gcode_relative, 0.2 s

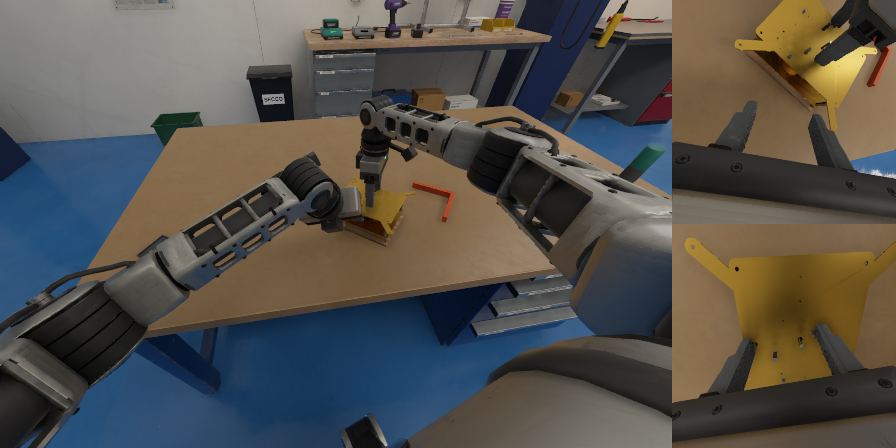R 561 -351 89, -9 -3 -100, -71 70 4, 71. L 470 -218 127, 34 -47 -81, -48 -83 28, 60. Base. Head -25 45. Camera 114 -34 512, 64 -30 -71, -42 -91 0

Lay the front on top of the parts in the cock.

T1 G91 G1 X0.4 Y0.6 Z-1.8 A-0.5 B-1.0 C0.0 S60.6
T2 G91 G1 X0.0 Y0.0 Z0.0 A0.0 B0.0 C0.0 S60.3
